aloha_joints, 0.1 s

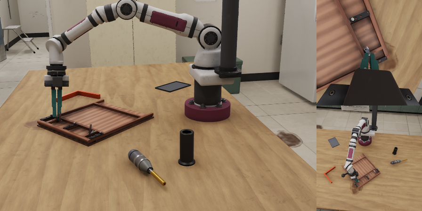R joints 7 64 57 -3 68 -137, 551 -14 797, 7 22 -97, 97 21 12, 5. Camera 360 1285 1254, -13 -94 -33, -99 14 -2
[0.126, 1.126, 0.988, -0.045, 1.179, -2.391, 0.06]

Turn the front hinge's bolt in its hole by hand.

[0.118, 1.145, 0.997, -0.040, 1.148, -2.403, 0.00]
